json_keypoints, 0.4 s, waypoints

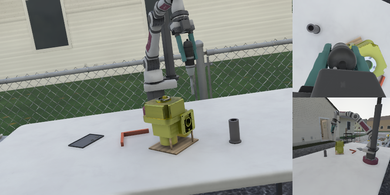R 529 135 1116, 29 9 -95, 28 -96 -1, 35. Camera 1689 -28 1258, -97 -2 -23, 2 99 -14
{"arm": {"points": [494.3, 124.7, 1230.4, 521.4, 162.0, 1116.2, 536.8, 108.8, 1115.9]}}

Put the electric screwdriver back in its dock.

{"arm": {"points": [512.0, 249.5, 1136.7, 535.3, 286.5, 1022.6, 554.9, 245.5, 1022.4]}}
